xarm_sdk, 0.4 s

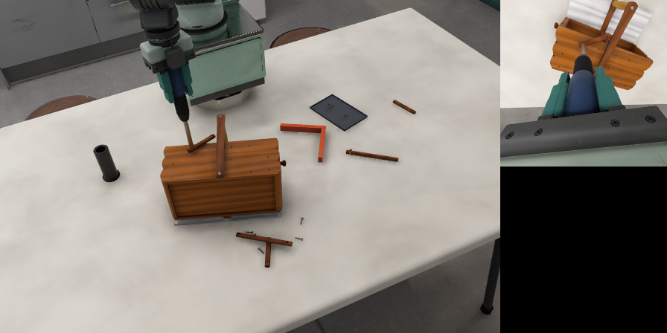R 388 -198 323, 8 1 -100, -16 99 0, 34. Camera 1240 -337 920, -67 22 -70, 39 92 -8
arm.set_servo_cartesian([387.6, -198.0, 323.2, 180.0, 4.8, -170.6])
arm.set_gripper_position(307)

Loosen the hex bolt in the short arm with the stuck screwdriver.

arm.set_servo_cartesian([387.9, -197.7, 325.5, 179.7, 5.0, -170.6])
arm.set_gripper_position(0)
